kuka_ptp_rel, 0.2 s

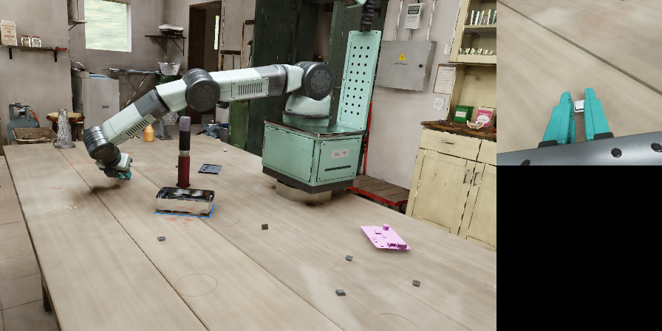R joints 13 92 -17 37 -27 78 -52, 500 -355 23, -51 -57 -65, -74 67 0, 17. Camera 884 850 420, -58 -77 -27, -81 58 8

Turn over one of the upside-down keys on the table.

PTP_REL {A1 3.03, A2 -8.33, A3 3.92, A4 12.66, A5 2.66, A6 -11.82, A7 -1.72}
GRIP(13.1)
